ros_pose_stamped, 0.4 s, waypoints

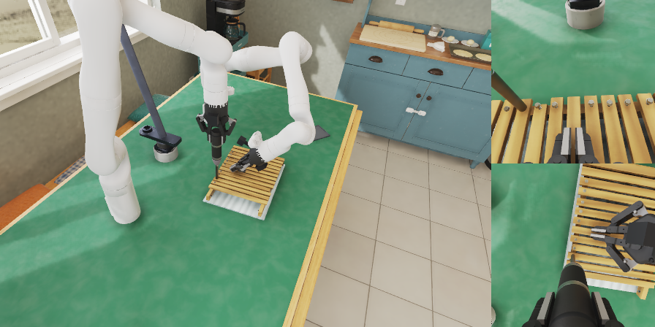R 285 -67 248, 0 0 -100, 97 24 0, 36. L 334 -2 71, -70 -12 -70, -8 99 -10, 4. Camera 678 -801 889, -26 69 -67, 92 40 5
right_pose: {position: {x: 0.2851, y: -0.0669, z: 0.2484}, orientation: {x: 0.616, y: 0.788, z: 0.000, w: 0.002}}
right_gripper: {position: 0.0357}
left_pose: {position: {x: 0.3342, y: -0.0015, z: 0.0715}, orientation: {x: 0.016, y: -0.922, z: 0.061, w: 0.383}}
left_gripper: {position: 0.0037}

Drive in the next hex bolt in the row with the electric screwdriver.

right_pose: {position: {x: 0.2850, y: -0.0670, z: 0.2441}, orientation: {x: 0.616, y: 0.788, z: 0.000, w: 0.002}}
right_gripper: {position: 0.0259}
left_pose: {position: {x: 0.3340, y: -0.0010, z: 0.0655}, orientation: {x: 0.016, y: -0.923, z: 0.061, w: 0.380}}
left_gripper: {position: 0.0069}
